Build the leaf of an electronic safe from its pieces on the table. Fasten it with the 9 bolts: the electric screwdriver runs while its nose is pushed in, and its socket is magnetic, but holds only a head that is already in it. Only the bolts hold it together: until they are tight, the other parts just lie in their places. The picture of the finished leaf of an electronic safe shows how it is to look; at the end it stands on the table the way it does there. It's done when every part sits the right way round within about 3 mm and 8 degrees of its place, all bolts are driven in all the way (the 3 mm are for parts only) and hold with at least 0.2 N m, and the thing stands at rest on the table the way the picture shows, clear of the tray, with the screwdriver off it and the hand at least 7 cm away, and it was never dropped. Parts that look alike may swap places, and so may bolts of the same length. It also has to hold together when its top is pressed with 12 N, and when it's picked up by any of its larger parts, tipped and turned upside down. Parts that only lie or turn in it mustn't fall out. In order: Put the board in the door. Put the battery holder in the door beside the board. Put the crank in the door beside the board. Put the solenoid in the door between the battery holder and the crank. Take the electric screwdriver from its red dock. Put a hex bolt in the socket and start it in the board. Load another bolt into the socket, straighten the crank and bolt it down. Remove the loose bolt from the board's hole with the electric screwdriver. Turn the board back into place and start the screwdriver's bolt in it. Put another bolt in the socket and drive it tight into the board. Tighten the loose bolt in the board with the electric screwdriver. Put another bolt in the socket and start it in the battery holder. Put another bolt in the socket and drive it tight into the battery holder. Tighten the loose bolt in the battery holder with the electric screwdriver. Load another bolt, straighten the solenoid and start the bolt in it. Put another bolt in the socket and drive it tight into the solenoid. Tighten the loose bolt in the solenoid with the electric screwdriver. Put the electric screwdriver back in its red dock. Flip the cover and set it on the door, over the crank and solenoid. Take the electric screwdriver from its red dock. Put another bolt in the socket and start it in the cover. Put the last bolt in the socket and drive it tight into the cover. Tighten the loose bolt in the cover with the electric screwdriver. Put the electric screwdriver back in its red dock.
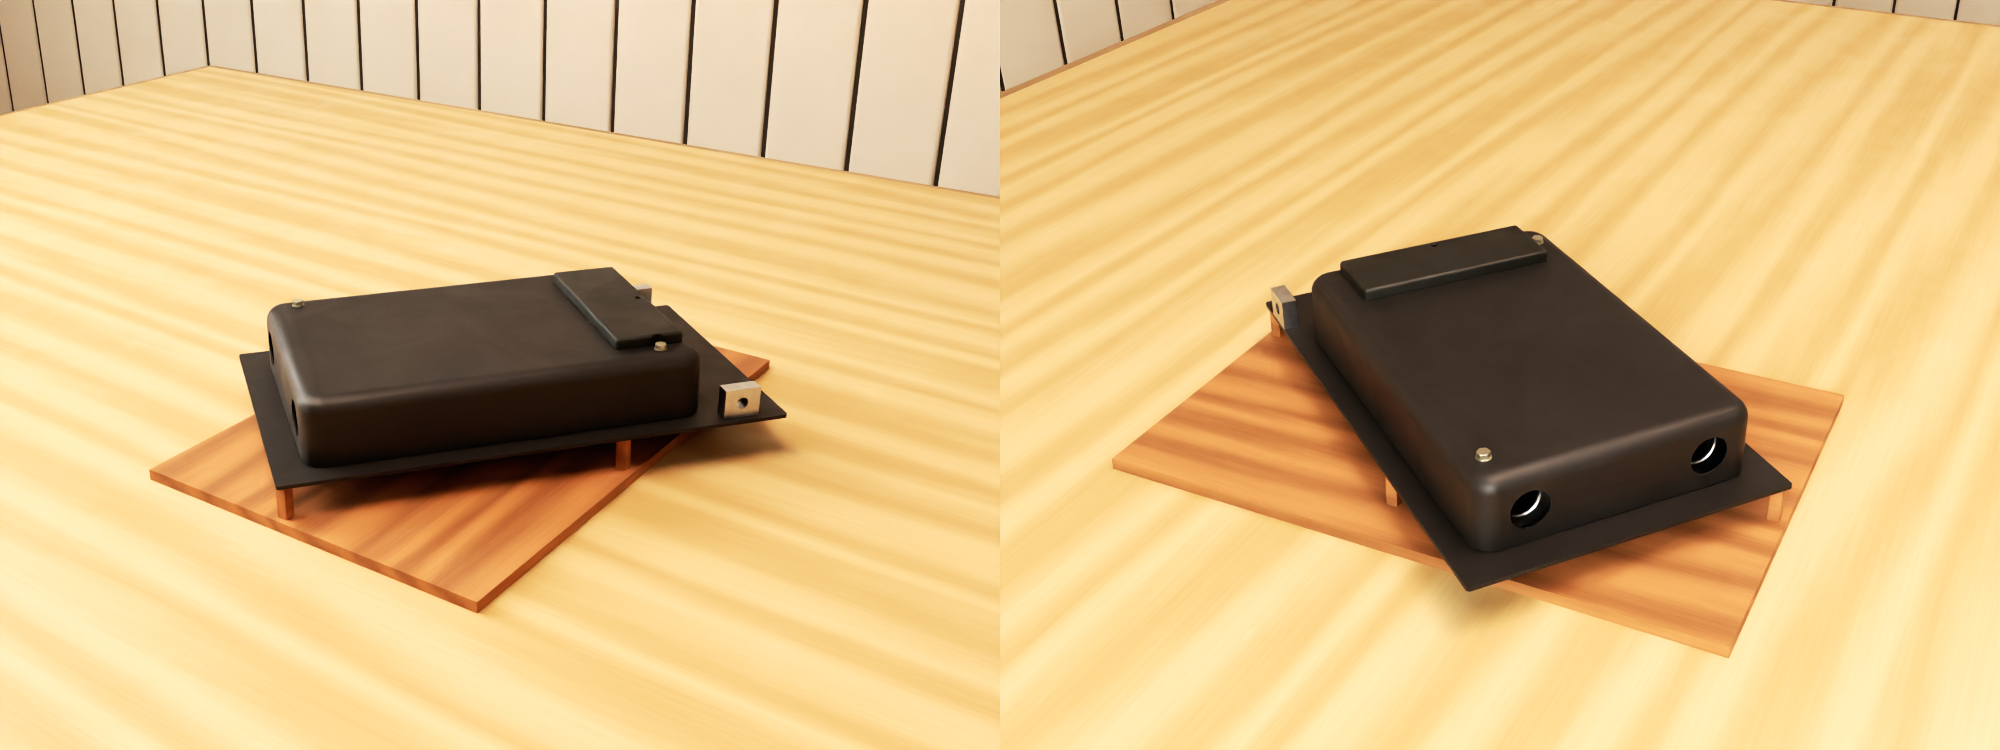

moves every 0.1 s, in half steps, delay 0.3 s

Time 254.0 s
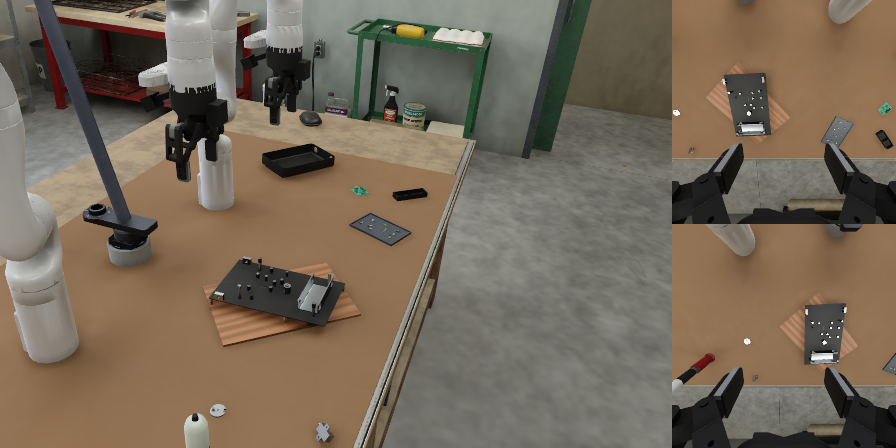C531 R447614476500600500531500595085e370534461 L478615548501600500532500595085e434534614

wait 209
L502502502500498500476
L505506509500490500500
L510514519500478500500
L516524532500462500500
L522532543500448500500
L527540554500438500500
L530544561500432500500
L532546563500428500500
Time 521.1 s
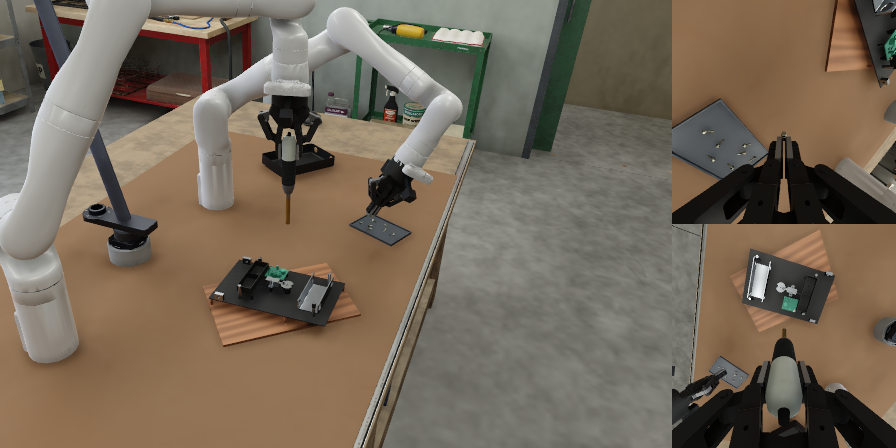C531 R482631536501600500400501501031e415549496 L533685574450586492419450470002e512581616

R498504500 L444480454441542504500
L442482454441540502500
R500500500 L442482454439540500500
L442484452438538498500
L440486452434536495500
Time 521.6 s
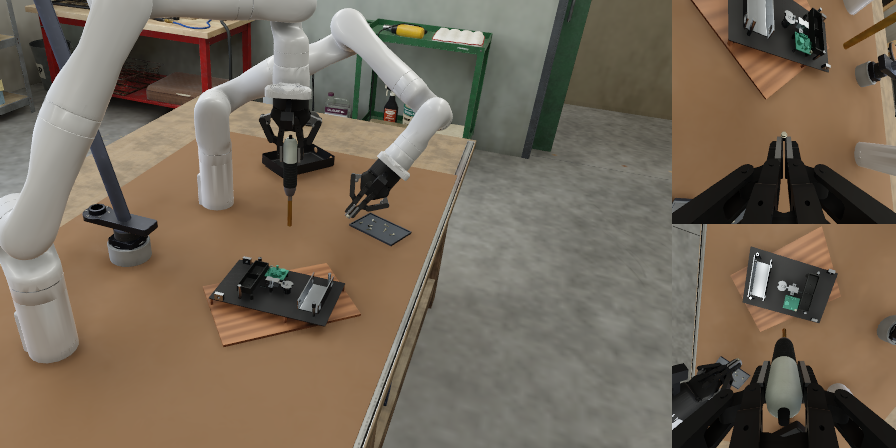C531 R483632536501600500400501501031e415549496 L518681562438575475422447533002e514585627

L438488449434534493500
L436498451446526495500
L439510456460516497500
L446520465478508499500e515540512
L455526472490502499500
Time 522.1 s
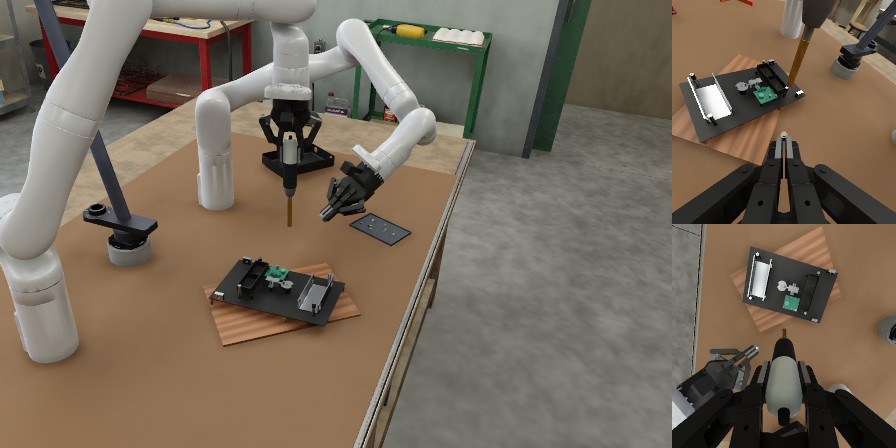C531 R483633536501600500400501501031e415549496 L503676549430559460441483579002e518595638

L466524479
L476520487500500500500
L487512494
hold
L498502498
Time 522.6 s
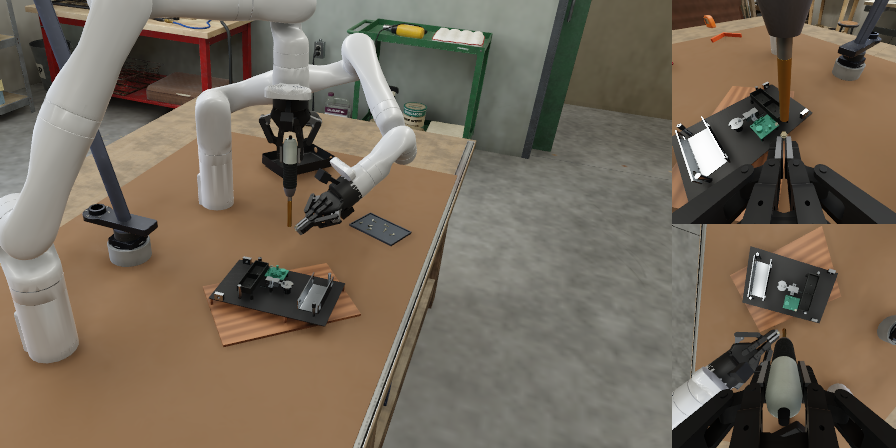C531 R483633536501600500400501501031e415549496 L490681540427552455448500585002e521604640

hold
L500500500
hold
hold
hold
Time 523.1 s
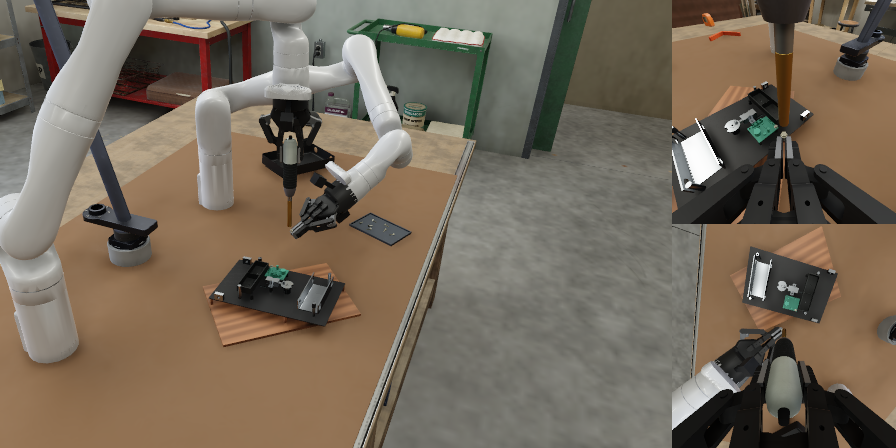C531 R483633536501600500400501501031e415549496 L488683539427552455448500585002e522604640

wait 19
R500500500
R502502502
R506504503
R505506505
R506508503
R504508503
R502506500
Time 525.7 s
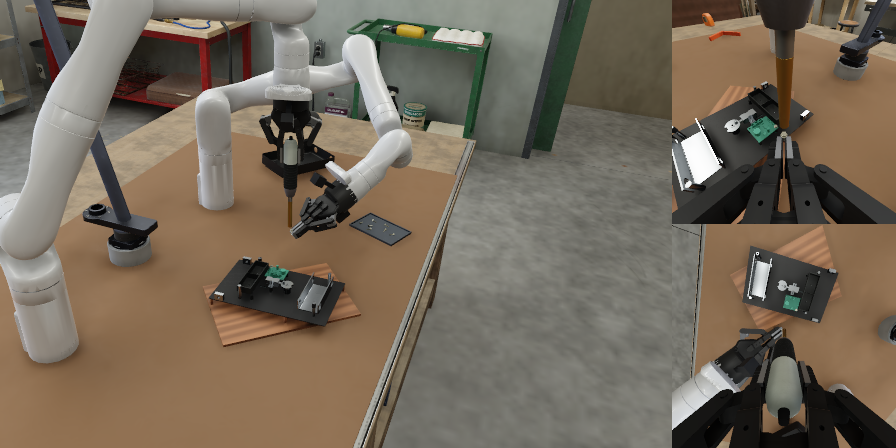C531 R483633537501600500400501501031e415549496 L488682539427552455448500585002e522604640

R500504500
R500502500
hold
R500500500
R500502500
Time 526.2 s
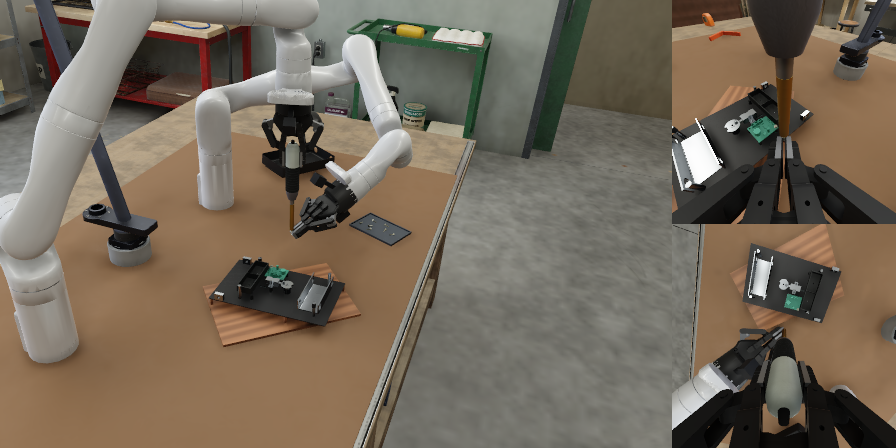C531 R484636537501600500400501501031e416550497 L488682539427552455448500585002e522604640

R500504500
L500498500
R500498500 L500498500
hold
hold
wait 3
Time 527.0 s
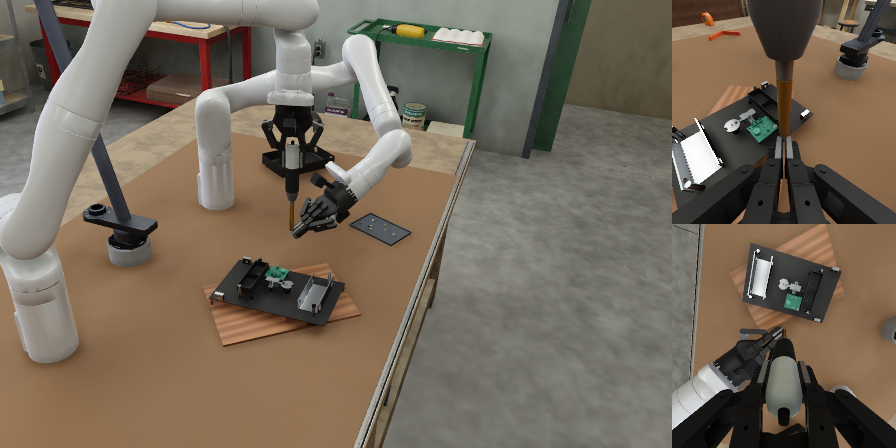C531 R484636537501600500400501501031e416550497 L488683539427552455448500585002e521604640

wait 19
R500498500500498500500
R500498500500488500500
R500500500500474500500
R500500500500466500500
R498498500500464500500
R498498500500464500500
R500498500500464500500
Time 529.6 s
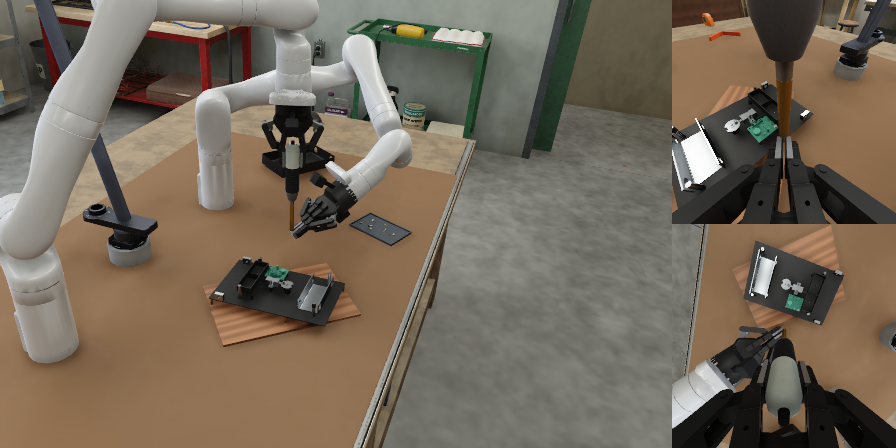C531 R484636537501600500400501492031e417550497 L488682539427552455448500585002e522604640

R500500500500464500500
R500500500502464500500
R500500500500464500500
R500500500500464500500
R500500500500464500500
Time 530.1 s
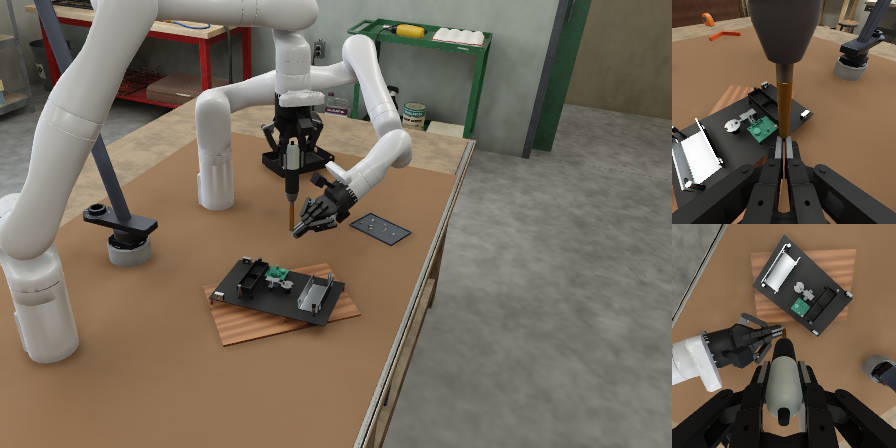C531 R484636537501600500408501460031e417550495 L488683539427552455448500585002e521604640

R500500498502464502500
R500500500500464502500
R500502500500464500500
R500500500500464500500
R500500498502464500500
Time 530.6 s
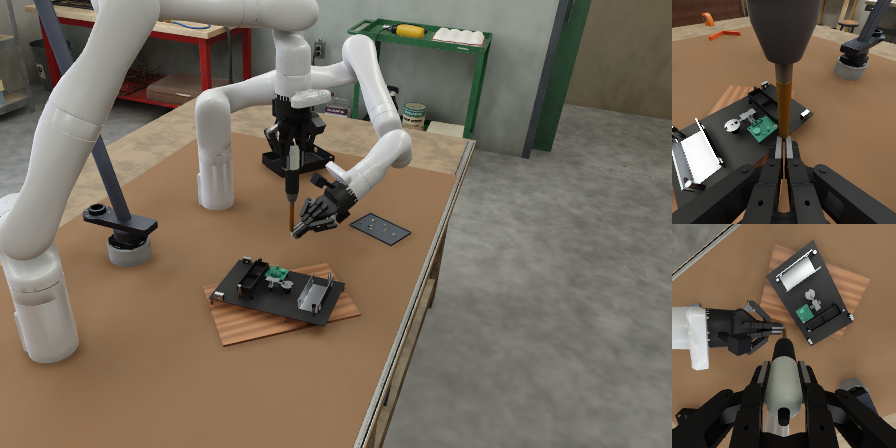C531 R484636537501600501426501432031e419550492 L488683539427552455448500585002e522604640

R500500500500466500500
R498500502500478500500
R500500500
hold
hold
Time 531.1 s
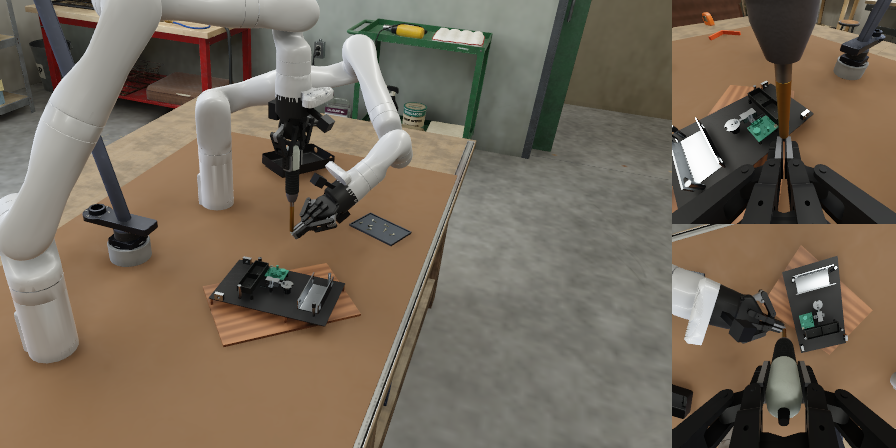C531 R484636537501600501452501412031e420550491 L488683539427552455448500585002e521604640

hold
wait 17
L500500500500500500514
L500500500500500500505
hold
hold
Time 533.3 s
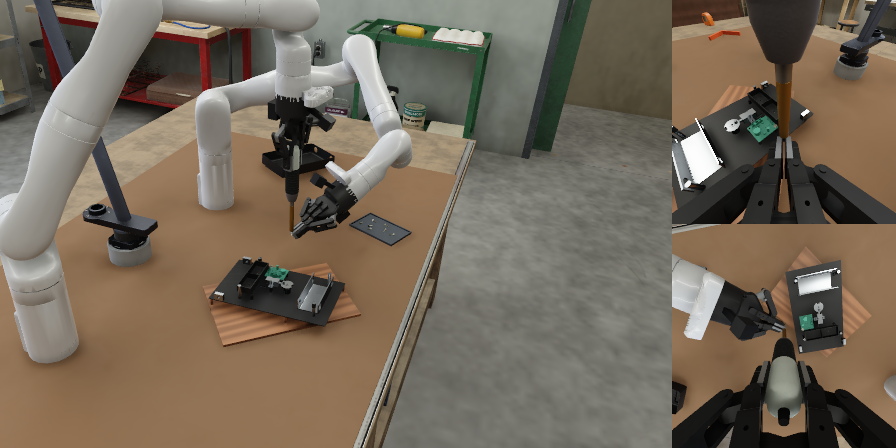C531 R484636537501600501455501411031e420550491 L488683539427552456448500585002e522604640

hold
hold
hold
hold
hold
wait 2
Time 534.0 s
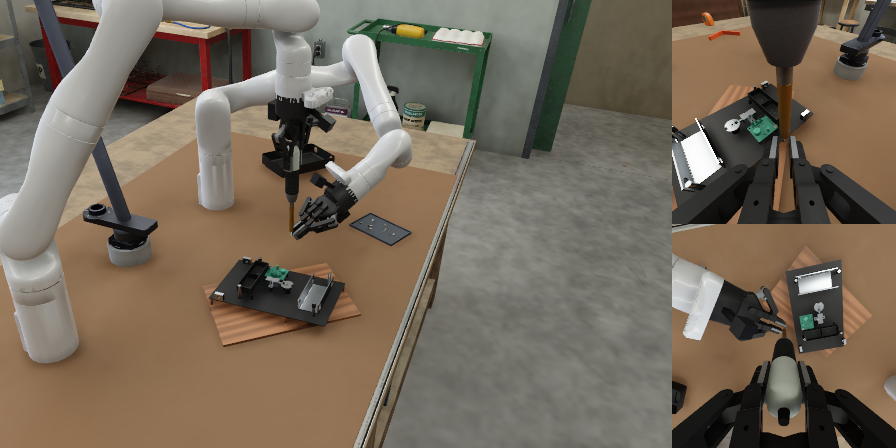C531 R484637537501600501455501411031e420550490 L488683539427552456448500585011e522604640

hold
hold
hold
hold
hold
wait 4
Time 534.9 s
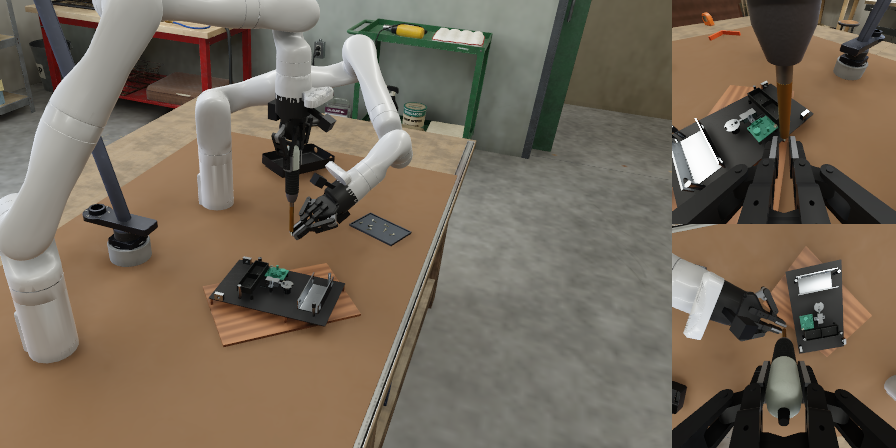C531 R484637537501600501455501411031e420550490 L488683539427552456448500585011e522604640

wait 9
R500496500 L504498503
R500494500 L507494505
R500492500 L519488511
R498490498 L528484518500502498500
R498494488 L541482528503506492500
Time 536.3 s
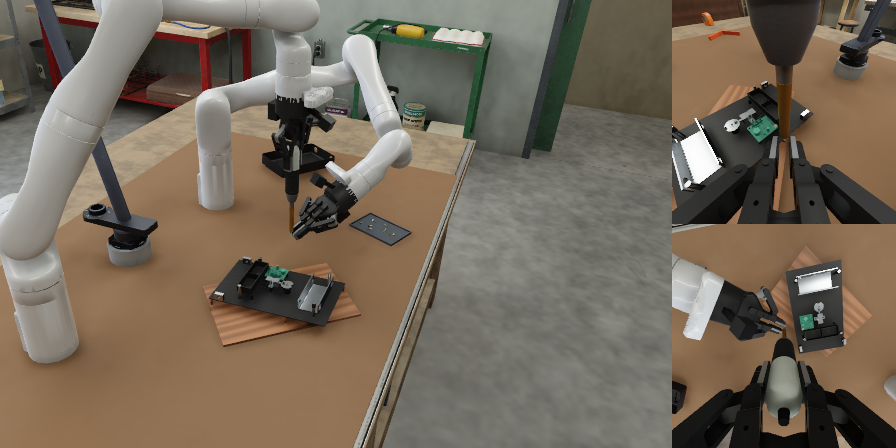C531 R484637537501600501455501411031e420550490 L488683539427552456448500585011e521604640

R495500475 L550484537508512487503
R494512455 L556494548511520477503
R490518442 L557504554514528470503
R491524432500498500500 L559508558515536462494
R489530434 L561512560516538458500
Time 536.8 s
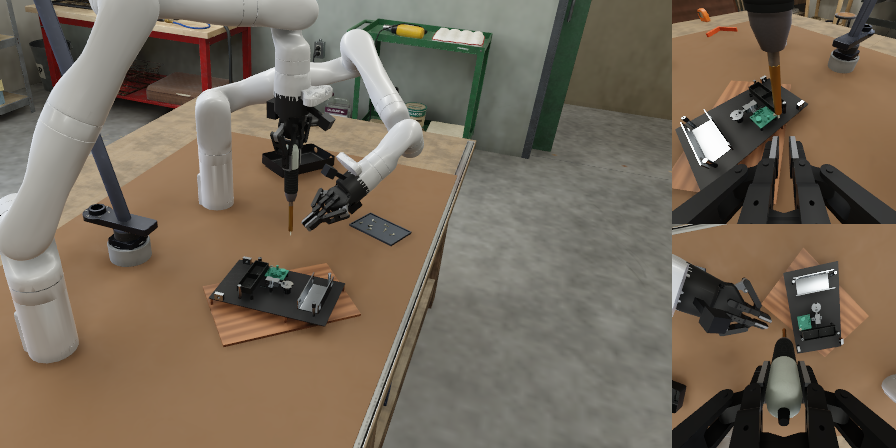C531 R484636534501600501455501411031e419549489 L496679545428557460451501587011e520600640

R489536444498500502500 L561514560514538455500
R492536457 L561514560510538455500
R497534475 L561514560506540452500
R500528486500500500500 L563514561504538452500
R498520498 L561512560500538454500
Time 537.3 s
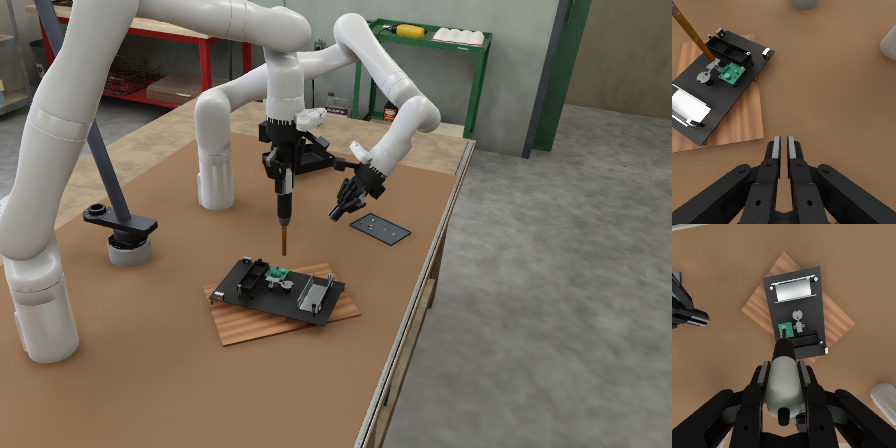C531 R481643519500600501456501410031e414544481 L512681560444582486478501598007e515588632

R498512500 L563512561498538453500
R498506500 L563512559494538453500
R500504500 L563510557490538452500
L563510559486538454500
L563510557483538457500
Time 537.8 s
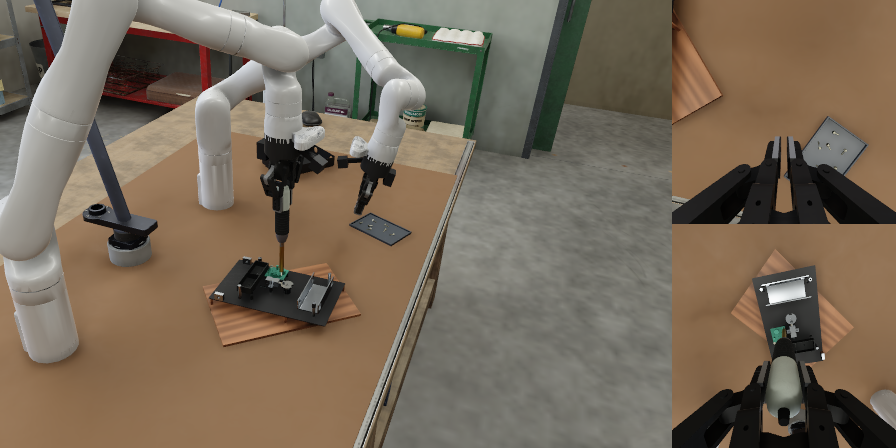C531 R481650515500600501456501410031e415545480 L527684576479598502513501599007e506575636

L558512552483534461500e456496591
L549516545482530465500
L534524533485524474500
L523532521488516482500
L511540510493508491500
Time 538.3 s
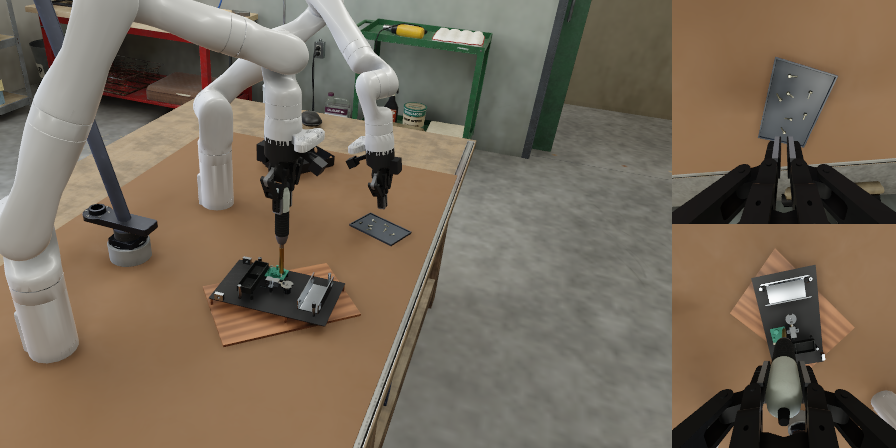C531 R481651515500600501456501410031e415545480 L543687591517598491545500589007e494569655

L503544504
L498542500
L500534500500500498500
L498524498
L498516498
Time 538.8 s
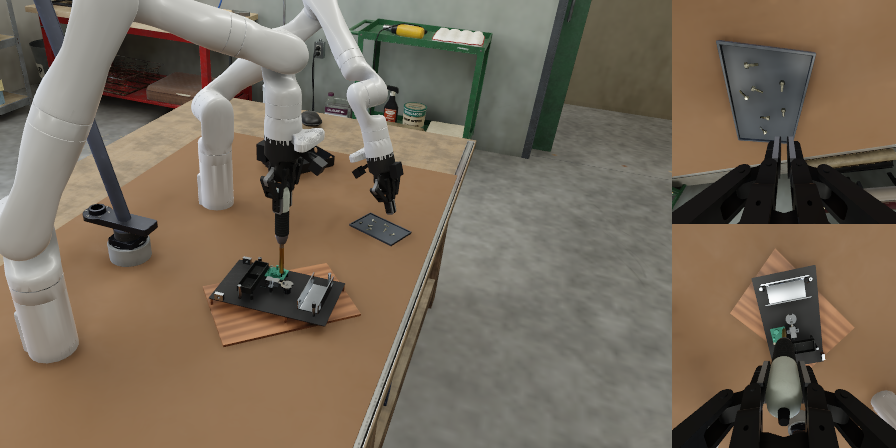C531 R481651515500600501456501410031e415545480 L549696596528594480556500583007e493574665

L500508500
hold
hold
hold
hold
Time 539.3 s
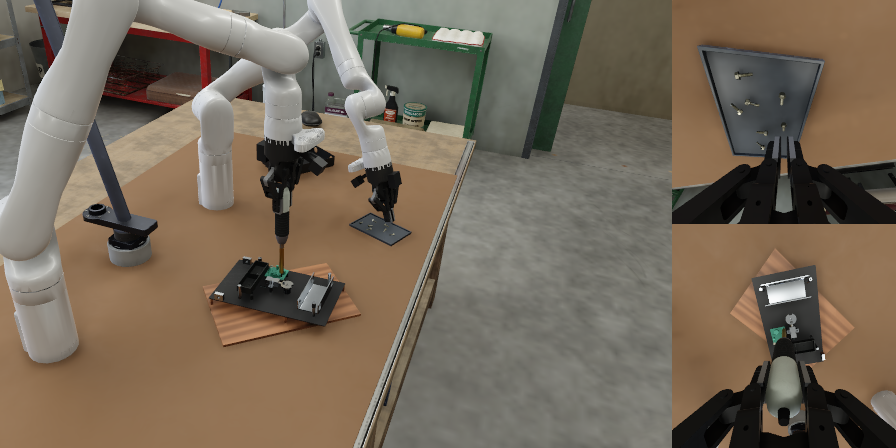C531 R481651515500600501456501410031e415545480 L549702596529594480557500583007e496576663

hold
hold
hold
hold
hold
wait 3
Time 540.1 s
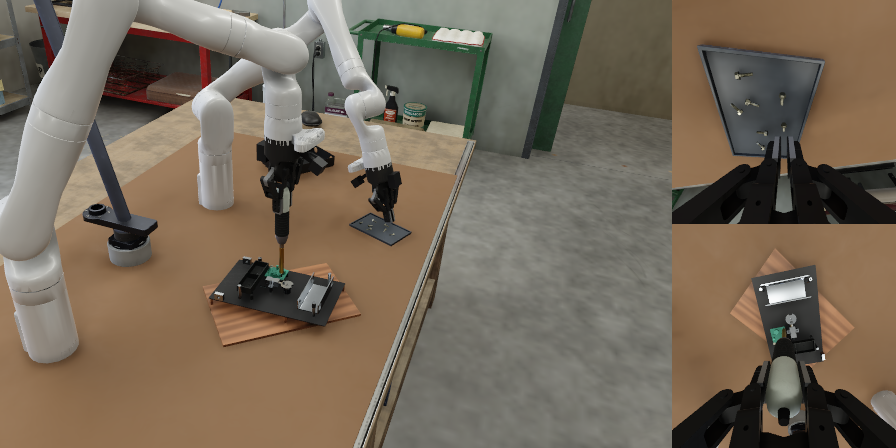C531 R481651515500600501456501410031e415545480 L549702596529594480556500583007e496576663

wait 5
R502500502
R502502502
R502504502
R502506502
R502506500
R500506500
hold
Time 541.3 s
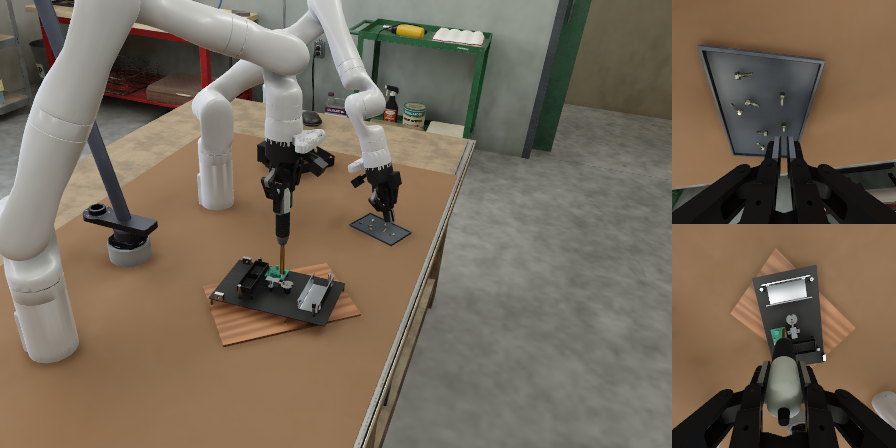C531 R481652515500600501456501410031e416545480 L549702596529594480556500583007e496576663

R500502500
R500502500
R498504500
R500502500
R500502500
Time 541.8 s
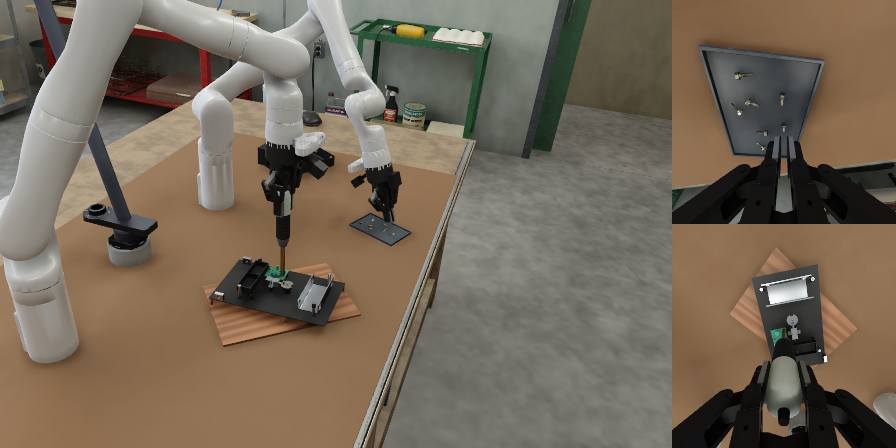C531 R481653515500600501456501410031e416545480 L549702596529594480556500583007e496576663

R500502500
R500502500
R500498500
hold
hold
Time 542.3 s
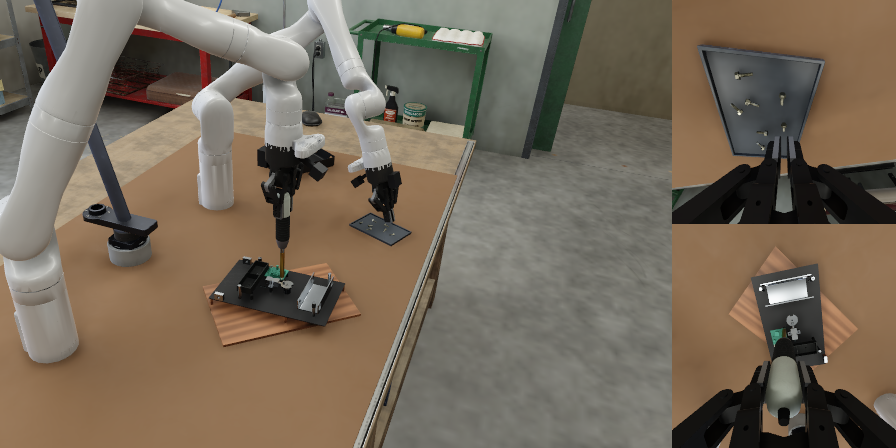C531 R481654515500600501456501410031e416545481 L549702596529594480556500583007e496576663

hold
hold
hold
hold
hold
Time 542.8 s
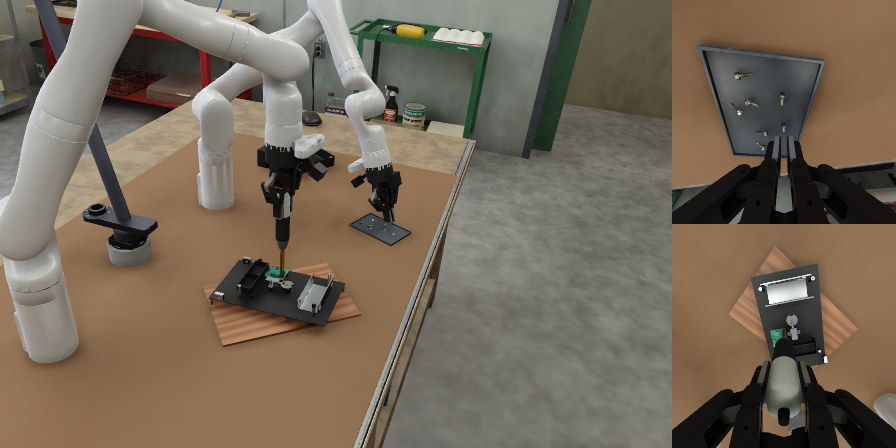C531 R481654515500600501456501410031e416545481 L549702596529594480556500583007e496576663

hold
hold
hold
hold
hold
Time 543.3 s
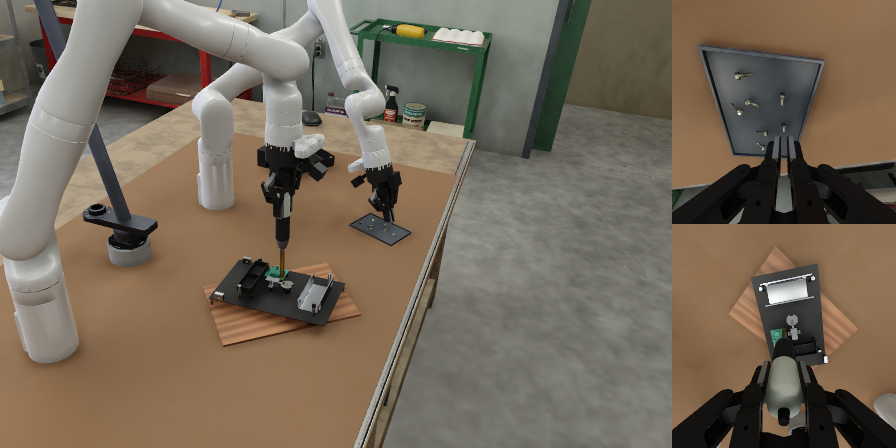C531 R481654515500600501456501410031e416545480 L549702596529594480556500583007e496576663

hold
hold
hold
hold
hold
hold
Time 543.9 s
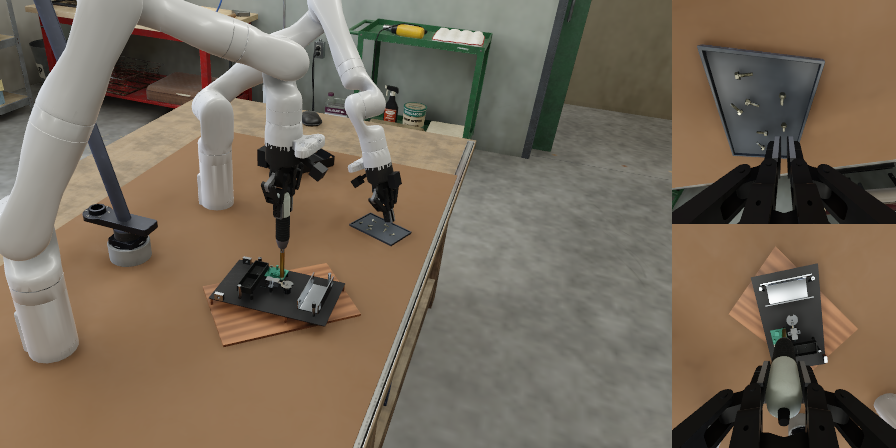C531 R481654515500600501456501410031e416545480 L549702596529594480556500583007e496576663

hold
R500502500
R500506500
R500512500
R500516500
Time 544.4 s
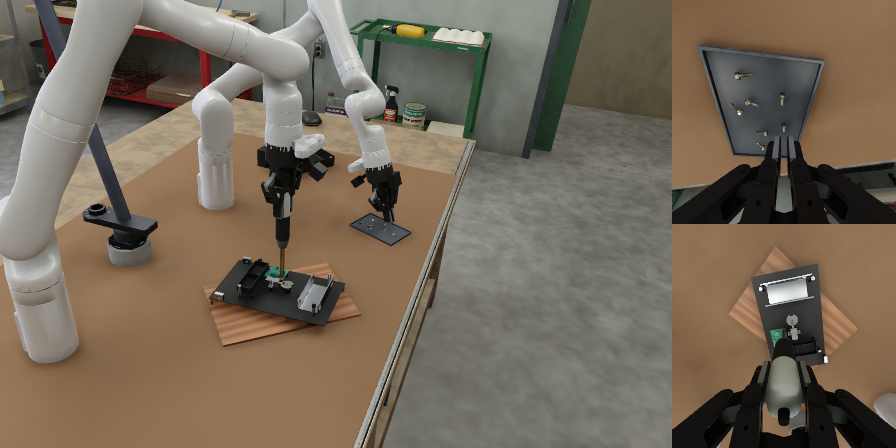C531 R481654515500600501456501410031e416545480 L549702596529594480556500583007e496576663

hold
R500512498
R498512498
hold
R496514499
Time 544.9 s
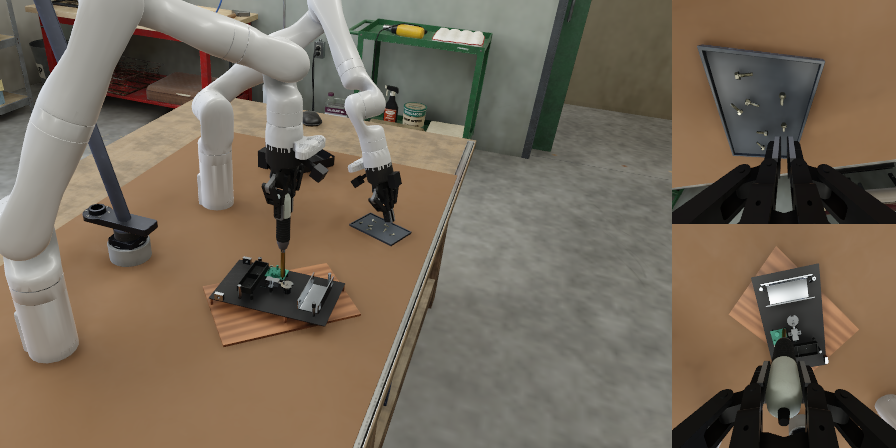C531 R481655515500600501456501410031e417546481 L549702596529594480556500583007e496576663

hold
hold
hold
hold
hold
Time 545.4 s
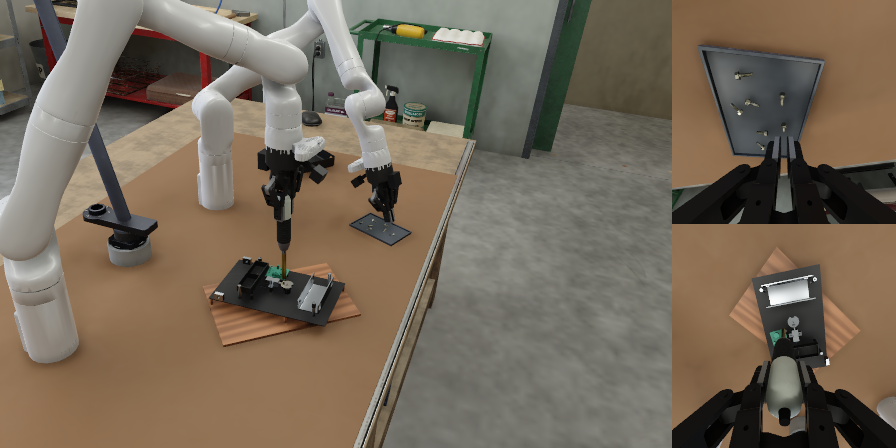C531 R481656515501600501456501410031e416546481 L549702596529594480556500583007e496576663

R496510499
hold
hold
R498510498
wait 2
R496510499
R496512499
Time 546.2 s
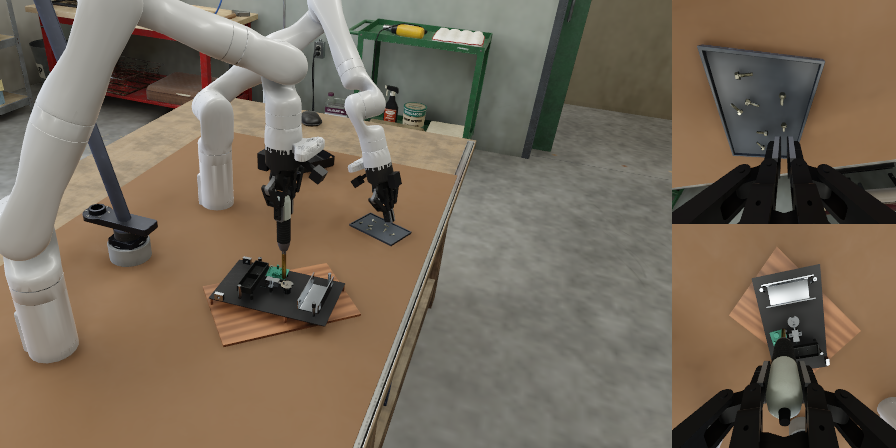C531 R481656515501600501456501410031e417546481 L549702596529594480556500583007e496576663

hold
hold
hold
hold
R496512497
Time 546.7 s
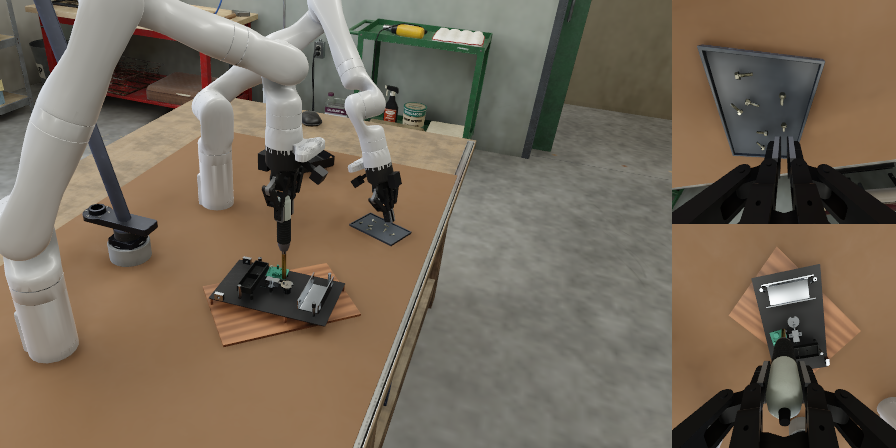C531 R481656515501600501456501410031e417546481 L549702596529594480556500583007e496576663

hold
hold
hold
R496512499
hold
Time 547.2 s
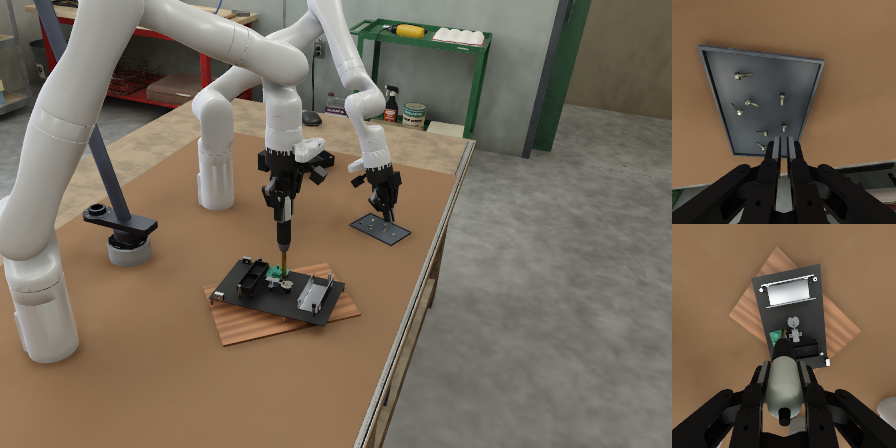C531 R481656515501600501456501410031e417546481 L549702596529594480556500583007e496576663

hold
hold
hold
hold
hold
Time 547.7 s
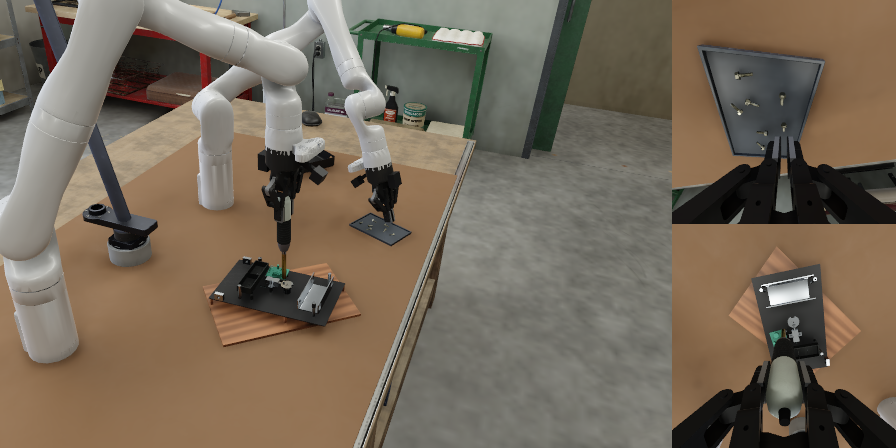C531 R481656515501600501456501410031e417546481 L549702596529594480556500583007e496576663

hold
R496512501
hold
R502506498
R501500496
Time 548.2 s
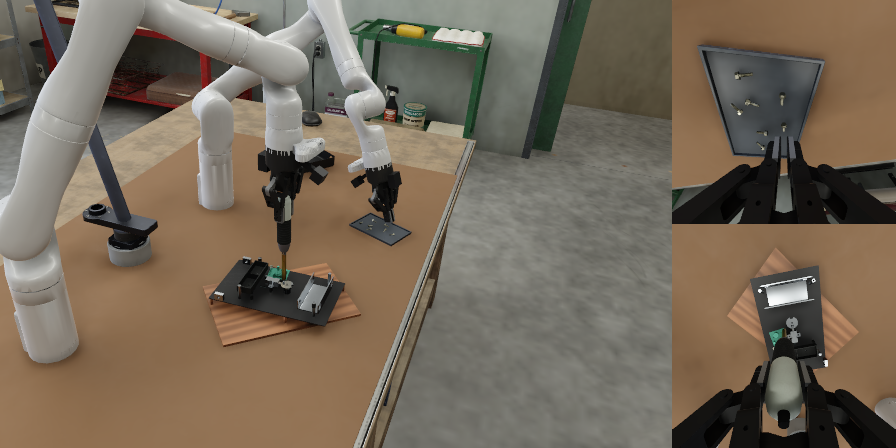C531 R481656515500600499456499410031e417546481 L549702596529594480556500583007e496576663

R501494496
R501494496
R502492498
hold
hold
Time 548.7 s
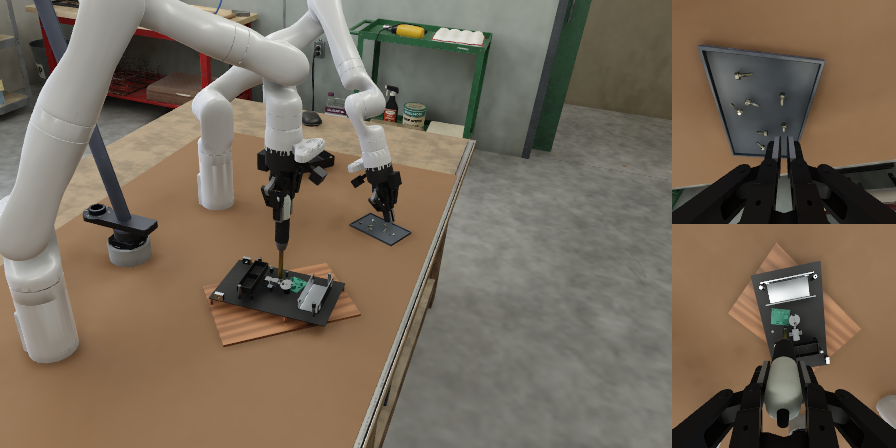C531 R481656516500600501456501410031e417546481 L549702596529594480556500583007e496576663

hold
hold
hold
hold
hold
hold
